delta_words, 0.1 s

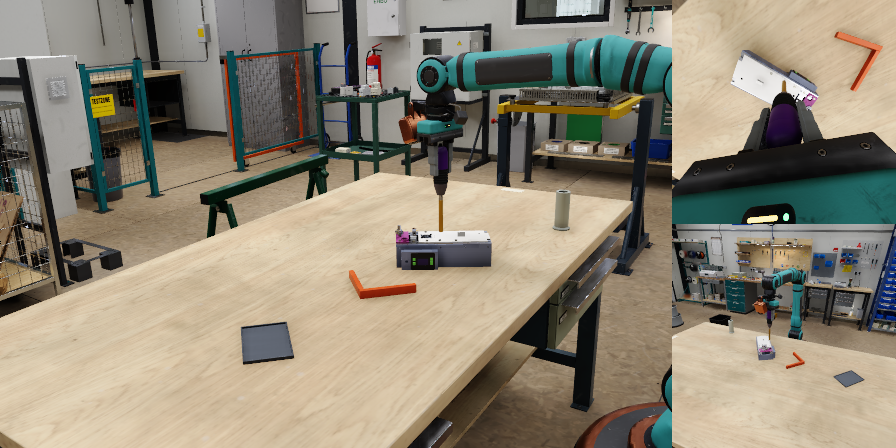R 236 351 1517, 1 100 -1, -79 0 -61, 34. Base. Camera 1361, -1 30 95, 100 5 0

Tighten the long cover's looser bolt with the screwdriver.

R up 1 tipaway 0 close 33 B500500500
